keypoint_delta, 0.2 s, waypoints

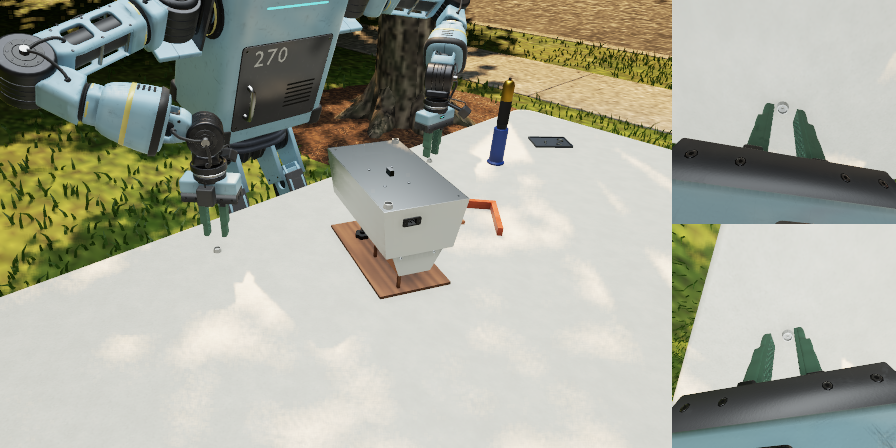R -239 575 955, 0 100 1, 100 0 -9, 26. L 275 587 1414, 0 100 0, -75 0 -66, 25. Base. Camera 620, 1 51 86, 100 -1 0

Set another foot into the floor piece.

R500500501499500498499500498 L498505502501501500501500500
